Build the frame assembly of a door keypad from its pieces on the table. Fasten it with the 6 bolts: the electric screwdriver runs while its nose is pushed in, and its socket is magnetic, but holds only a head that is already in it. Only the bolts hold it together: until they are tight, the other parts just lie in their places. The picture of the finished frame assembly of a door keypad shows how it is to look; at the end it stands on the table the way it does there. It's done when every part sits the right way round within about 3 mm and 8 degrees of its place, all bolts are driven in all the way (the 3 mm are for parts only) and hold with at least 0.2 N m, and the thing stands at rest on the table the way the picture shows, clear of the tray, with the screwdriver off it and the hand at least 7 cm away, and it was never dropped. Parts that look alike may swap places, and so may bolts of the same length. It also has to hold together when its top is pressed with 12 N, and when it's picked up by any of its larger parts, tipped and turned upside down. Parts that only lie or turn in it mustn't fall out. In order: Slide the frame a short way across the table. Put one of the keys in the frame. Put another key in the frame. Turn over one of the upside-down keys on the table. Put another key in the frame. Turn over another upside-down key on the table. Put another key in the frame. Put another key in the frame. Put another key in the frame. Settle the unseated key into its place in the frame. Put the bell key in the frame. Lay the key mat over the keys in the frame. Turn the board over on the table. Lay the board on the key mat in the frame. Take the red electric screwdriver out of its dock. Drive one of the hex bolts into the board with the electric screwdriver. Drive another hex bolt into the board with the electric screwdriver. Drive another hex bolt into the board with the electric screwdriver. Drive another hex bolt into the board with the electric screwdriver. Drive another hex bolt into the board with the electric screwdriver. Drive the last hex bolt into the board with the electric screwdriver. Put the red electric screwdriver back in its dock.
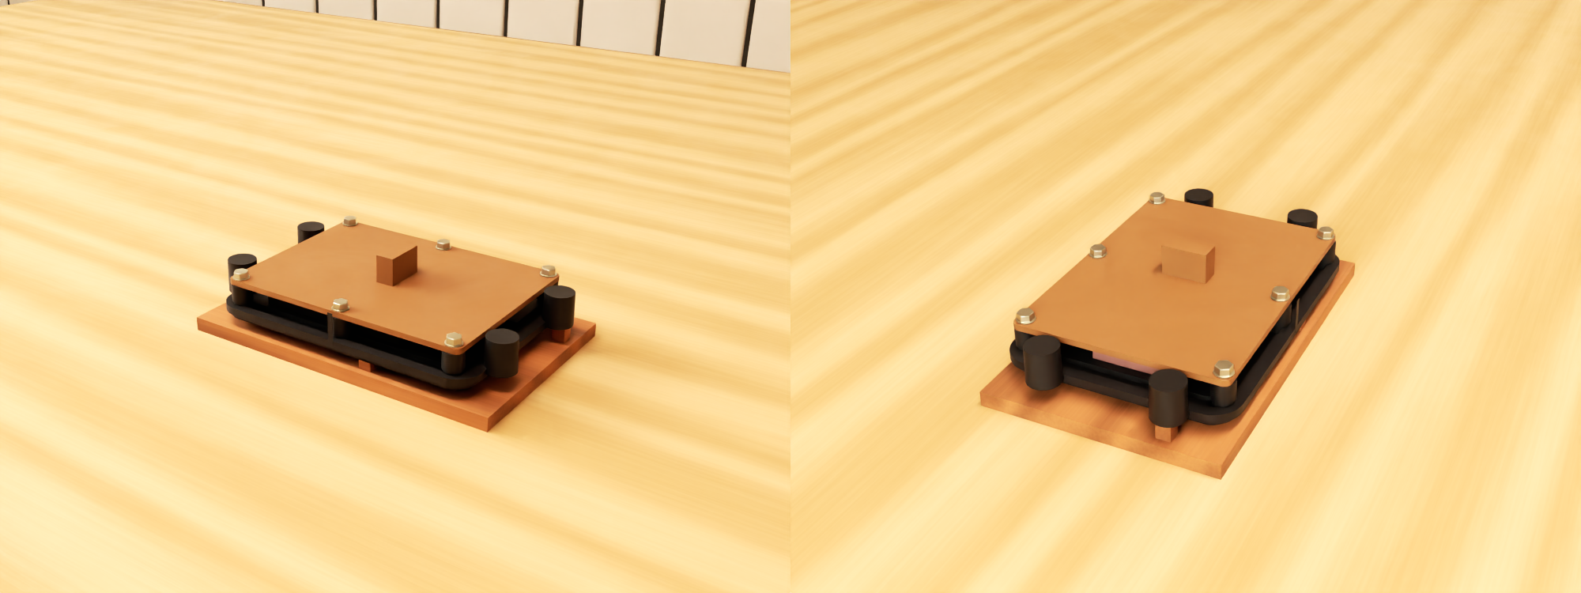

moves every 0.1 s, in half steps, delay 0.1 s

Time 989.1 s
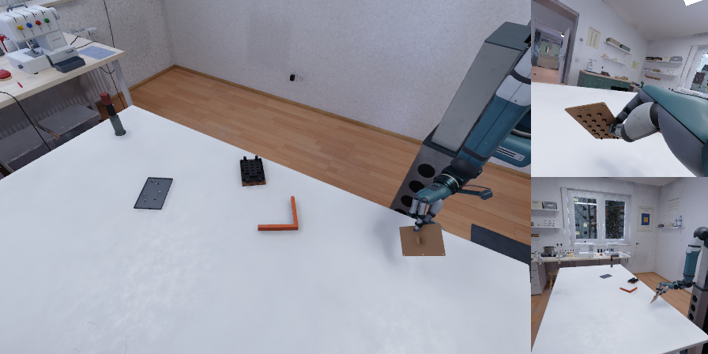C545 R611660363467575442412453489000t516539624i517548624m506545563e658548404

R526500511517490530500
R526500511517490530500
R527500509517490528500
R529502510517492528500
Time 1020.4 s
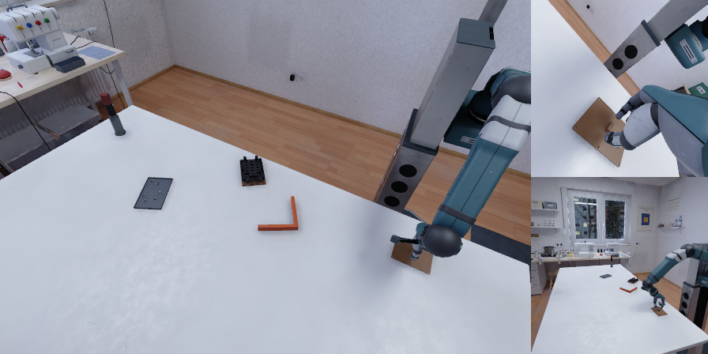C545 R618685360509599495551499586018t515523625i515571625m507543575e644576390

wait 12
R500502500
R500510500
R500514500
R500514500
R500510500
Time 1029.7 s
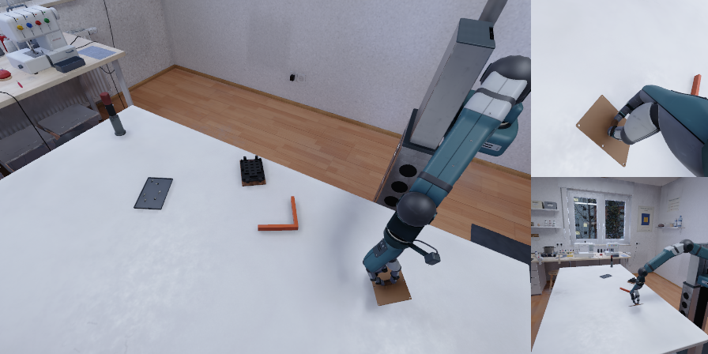C545 R584675332546587482411546497004t515535624i515562626m507545563e638569398

R485498482495470517500
R485498482495470517500t501513496
R483498483498470518500
R483498483498470518500
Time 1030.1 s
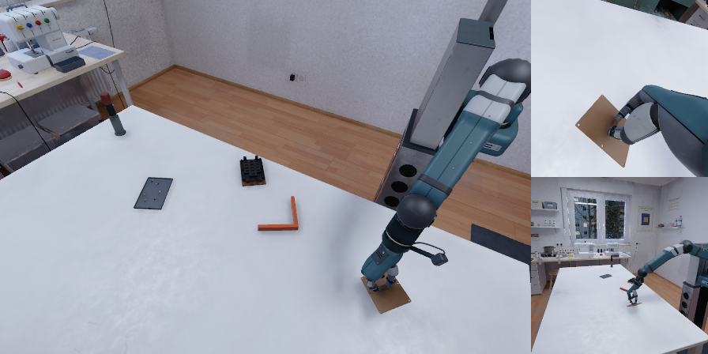C545 R580675328538592490410535474004t516534624i515562625m507545563e638570398

R486498484498470518500
R488498485499470520500
R486498486499470520500
R486500484501470519500
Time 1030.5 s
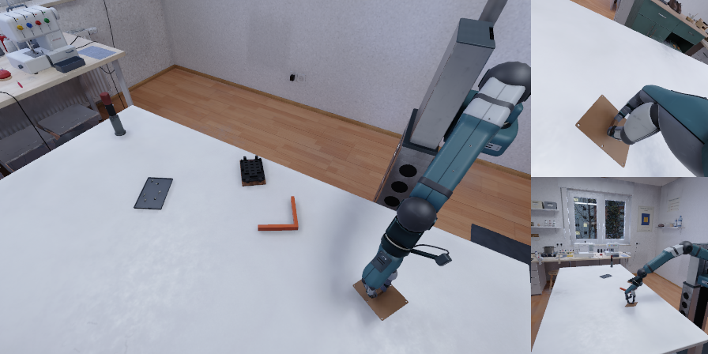C545 R577675325526596497415522453004t516534625i515562625m507545563e638572397

R486500484501470521500
R486500484501472521500
R486500486501472521500
R488500485501474521500
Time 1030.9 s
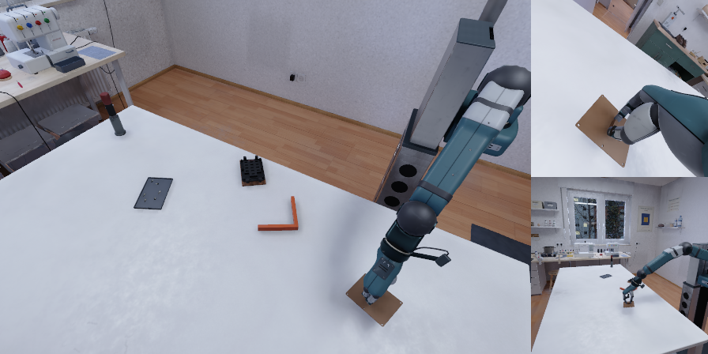C545 R573675322511599502425510435004t516534625i515561625m507545563e638573396

R489500487501478519500
R491500488502482516500
R492498490501484515500
R493498494502488510500
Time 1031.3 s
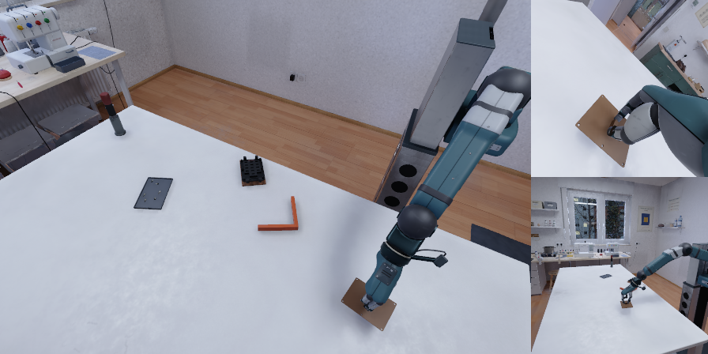C545 R570675319497600504436502423004t516534625i515561625m507545563e638575395

hold
hold
hold
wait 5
B494500500
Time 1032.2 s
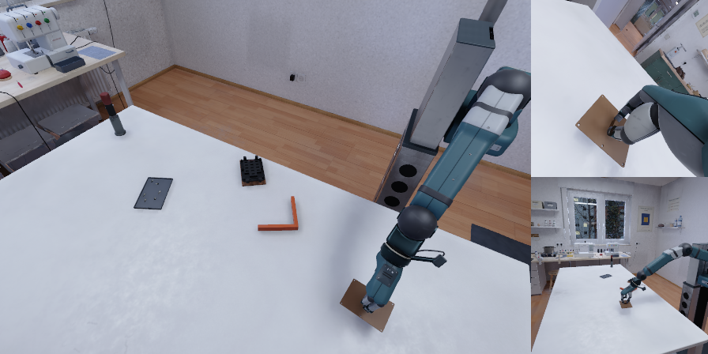C545 R569675318494600505439500421004t516534625i515561625m507545563e638575395

B480500500
R497500503 B465500498
R490500508 B458500495
R492500507500502500500 B460501494
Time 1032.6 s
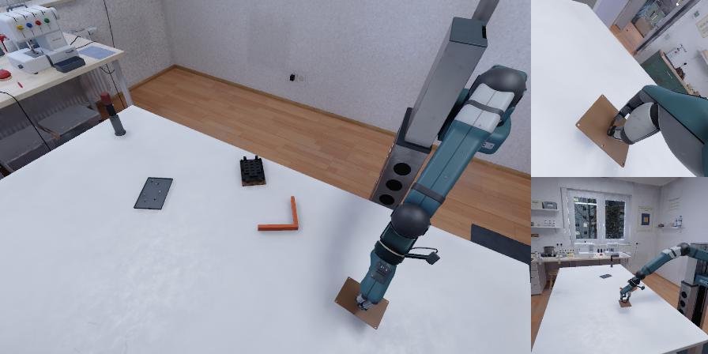C545 R563675321494600505439500420004t516534625i515561625m507545563e632575399

R499500503 B472501495
B488501497
R504498499 B498501494
R497498503 B501501486
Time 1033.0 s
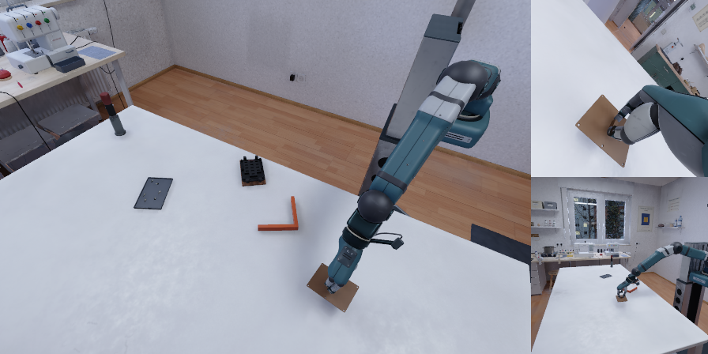C545 R549675330494600505438500422004t516534625i515561625m507545563e620575405

R477500519500504500500 B501501474
R463500532500508500500 B500501463
R460498539500510500500 B500501453
R462500542500510500500 B500501445
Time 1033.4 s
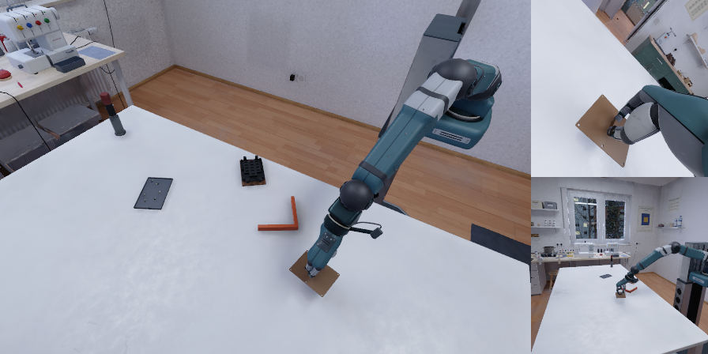C545 R535675343495600506430500429004t516534625i515561625m507545563e613576411

R465500541500508500500 B500501437
R469500538500508500500t500513496 B500501431
R476500537498506501500 B500501425
R485500530501504502500 B500501423
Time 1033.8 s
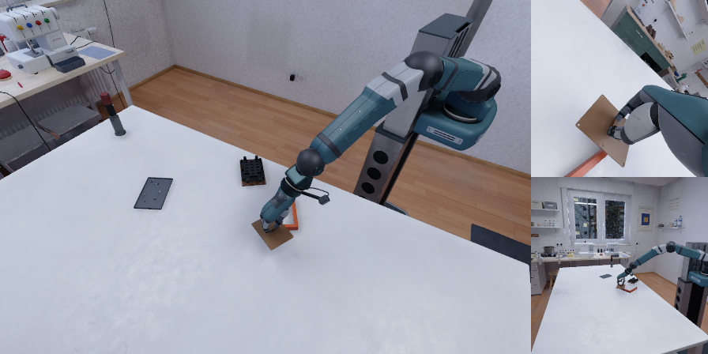C545 R507675378497600507414500449004t515534624i515561625m507545563e600577425

R489498524500504500500t501513496 B500501421
R495500515 B500501422
R499500507 B500501423
R501500498 B500501427
